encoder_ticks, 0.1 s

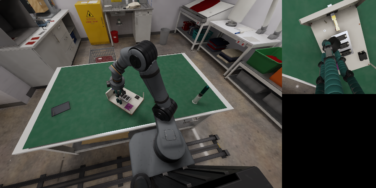R joints 8 -48 24 114 -7 33 -35, 522 240 136, 18 16 -97, 90 -42 9, 27. Torso joints 708. Base. Camera 12 153 773, 58 -13 -80, -22 -98 0
2136,1504,2324,3341,1964,2418,1648,27,708,0,0,2048

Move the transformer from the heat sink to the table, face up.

2124,1517,2304,3367,1969,2414,1862,20,708,0,0,2048
